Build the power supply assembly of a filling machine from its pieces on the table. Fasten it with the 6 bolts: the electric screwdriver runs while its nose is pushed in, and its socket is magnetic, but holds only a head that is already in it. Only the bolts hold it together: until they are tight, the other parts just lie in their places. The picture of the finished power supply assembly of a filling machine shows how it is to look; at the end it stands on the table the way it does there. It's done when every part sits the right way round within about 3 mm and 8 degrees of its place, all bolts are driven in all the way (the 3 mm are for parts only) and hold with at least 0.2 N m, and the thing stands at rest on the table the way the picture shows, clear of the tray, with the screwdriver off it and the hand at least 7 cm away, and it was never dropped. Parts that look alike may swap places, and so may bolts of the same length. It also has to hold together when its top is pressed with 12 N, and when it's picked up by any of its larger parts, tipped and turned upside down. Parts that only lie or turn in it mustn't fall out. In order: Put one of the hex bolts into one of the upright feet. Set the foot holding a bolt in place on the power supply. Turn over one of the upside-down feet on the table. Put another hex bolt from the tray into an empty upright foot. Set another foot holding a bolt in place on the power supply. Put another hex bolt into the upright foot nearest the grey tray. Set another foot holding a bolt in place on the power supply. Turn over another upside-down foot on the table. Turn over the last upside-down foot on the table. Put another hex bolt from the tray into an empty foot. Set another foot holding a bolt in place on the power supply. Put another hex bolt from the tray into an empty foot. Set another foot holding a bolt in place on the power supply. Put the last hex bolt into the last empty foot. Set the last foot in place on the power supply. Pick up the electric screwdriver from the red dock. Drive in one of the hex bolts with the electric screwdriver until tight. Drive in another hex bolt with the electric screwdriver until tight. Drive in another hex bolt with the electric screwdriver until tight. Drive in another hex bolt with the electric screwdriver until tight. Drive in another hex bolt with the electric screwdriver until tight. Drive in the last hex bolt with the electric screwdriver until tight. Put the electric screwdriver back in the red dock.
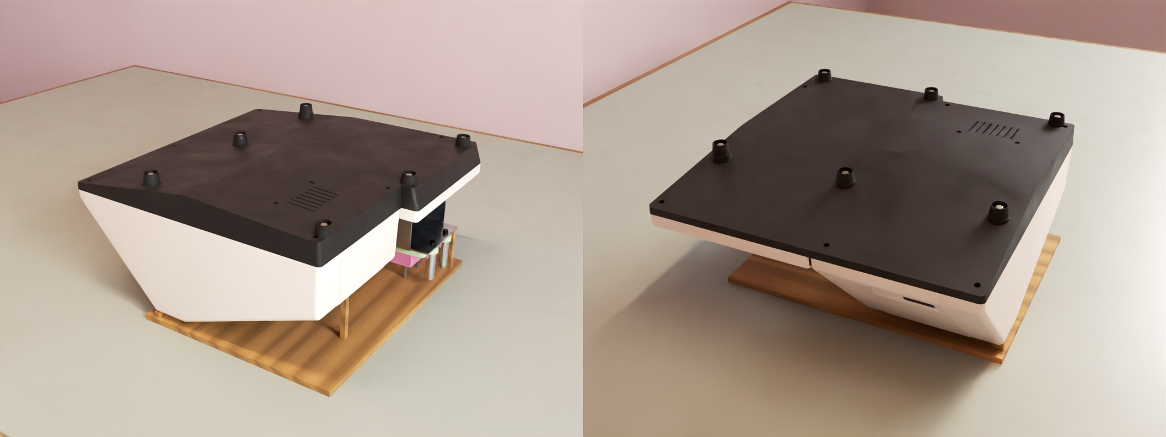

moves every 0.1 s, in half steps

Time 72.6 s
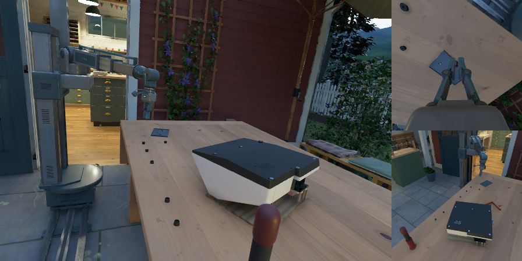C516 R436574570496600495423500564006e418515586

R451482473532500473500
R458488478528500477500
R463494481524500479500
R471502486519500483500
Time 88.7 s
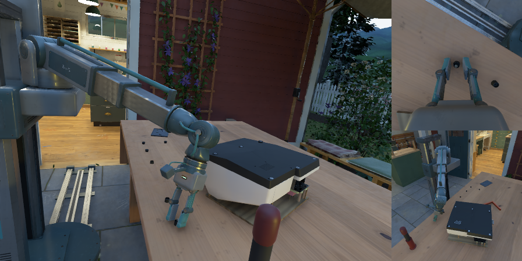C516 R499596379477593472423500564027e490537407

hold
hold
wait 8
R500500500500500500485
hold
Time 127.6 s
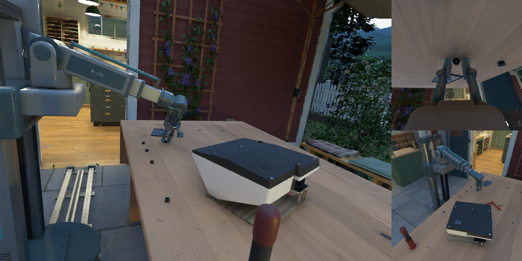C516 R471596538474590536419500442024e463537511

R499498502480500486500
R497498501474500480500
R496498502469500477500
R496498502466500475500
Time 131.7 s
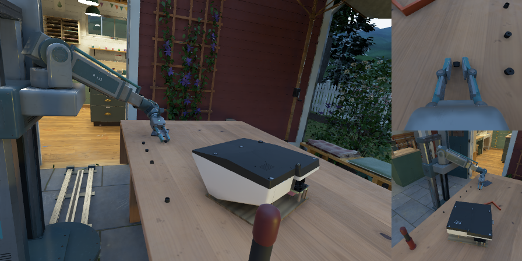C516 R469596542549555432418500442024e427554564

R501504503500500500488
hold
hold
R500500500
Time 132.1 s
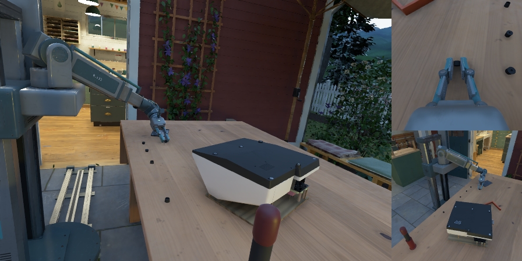C516 R469596542549555432418500442015e427554564

R500500500500500500495
hold
R500498500502500501500
R499498497505500503500
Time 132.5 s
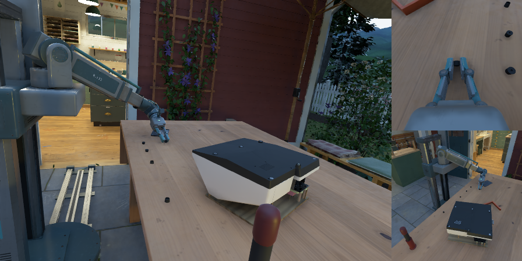C516 R469596542549555432418500442015e427554564

R501496498509500508500
R501496498515500511500
R503494499521500515500
R502494497527500518500
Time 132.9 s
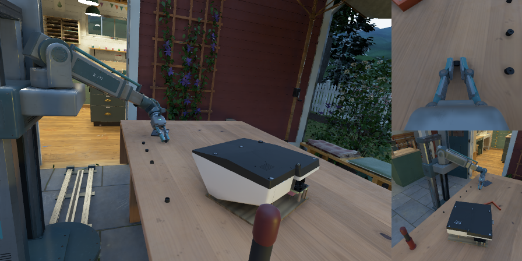C516 R469596542546560435418500442015e428550562

R503494495531500523500
R503494495536500526500
R503494495538500527500
R502494497539500528500
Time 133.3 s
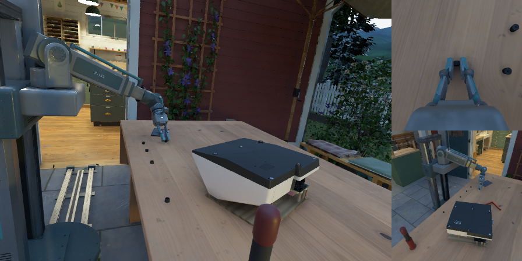C516 R470595541536578448418500442015e432542554

R502496497539500528500
R503496495539498528500
R504498493539500528500
R504498493539500528500
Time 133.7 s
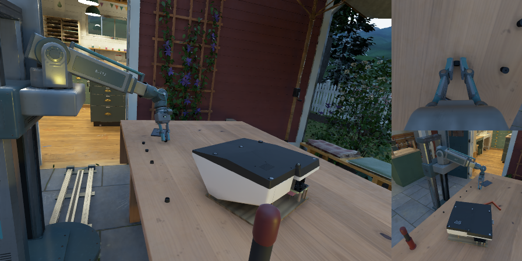C516 R470595540523591467419500442015e438535545

R504498493539500528500
R503500495539500528500
R505500496539500528500
R505502496539500528500
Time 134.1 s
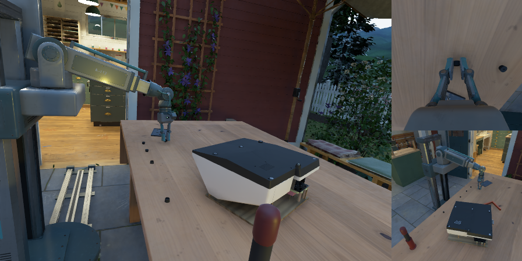C516 R470595539509599487418500442015e445531535

R505504496539500528500
R503504495539500528500
R505504496538500527500
R505504496534500525500
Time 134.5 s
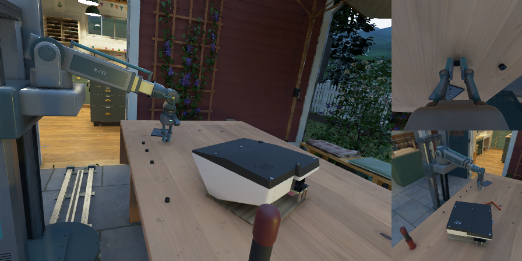C516 R471595539494599509419500442015e453531524

R504504498532500521500
R504504498527500518500
R501504498523500516500
R501504498518500513500
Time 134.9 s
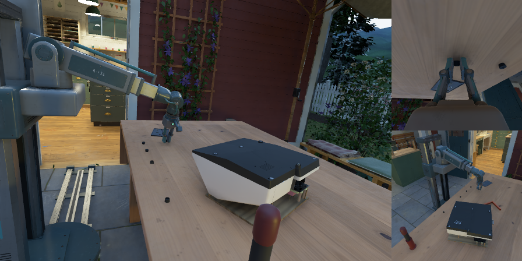C516 R471596538483596524419500442015e459534517

R501502498513500510500
R501502498509500508500
R501502498506500506514
R501502498503500502509
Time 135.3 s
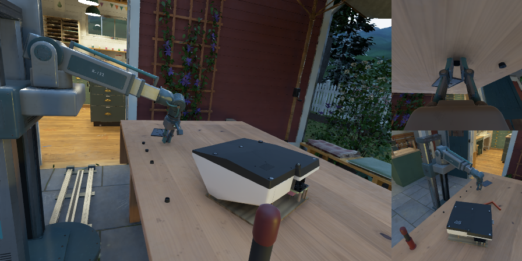C516 R472596538478593530419500442015e461536514

hold
hold
R499496502
R499486502
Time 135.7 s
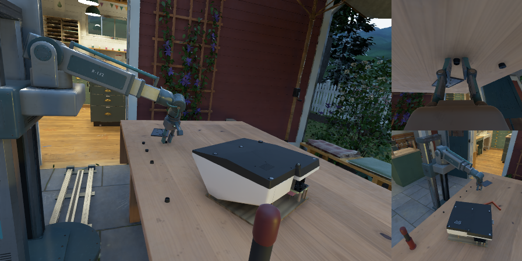C516 R472596538478593531419500442024e461536514

R499474502
R498464499
R500464500
R500472500
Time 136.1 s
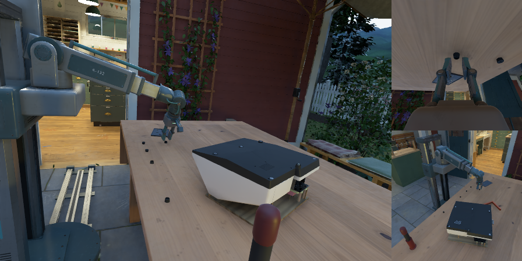C516 R471592538478593531419500442024e461532514

R500482500
hold
hold
hold
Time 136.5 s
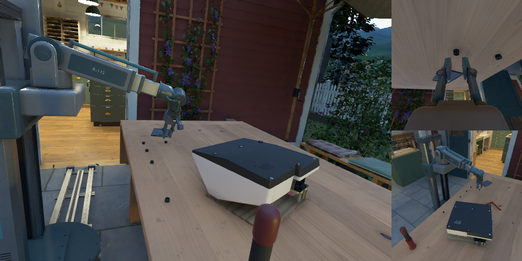C516 R471589538478593531419500442024e461530514

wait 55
R500498500498500499488
R499494502495498497500
R497490505491496495500
R492486509487492490500
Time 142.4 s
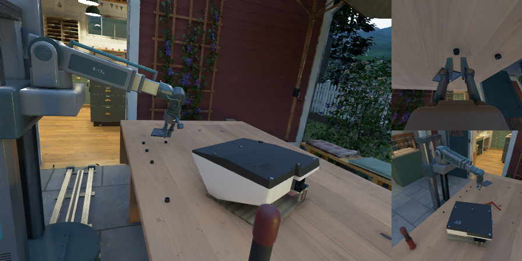C516 R471589538479593529419500441016e460529515

R485484517482490487500
R480482526476486481500
R477482531474484478500
R473484535471482474500
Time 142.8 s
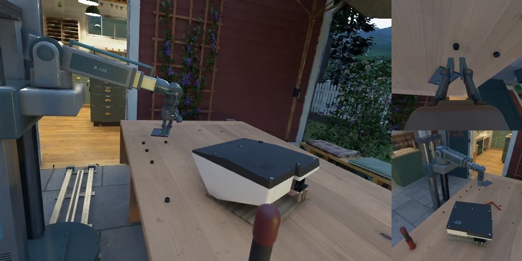C516 R469586542486598516423500436012e455525523

R471486538470482471500
R468488539469482470500
R470488540470482468500
R471490541472480469500
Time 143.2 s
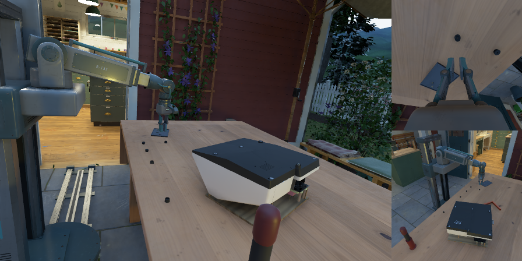C516 R464584548501600499430500429012e443522536

R473492542473480468500
R472496544473480468500
R470498543474480466500
R470498543474482466500
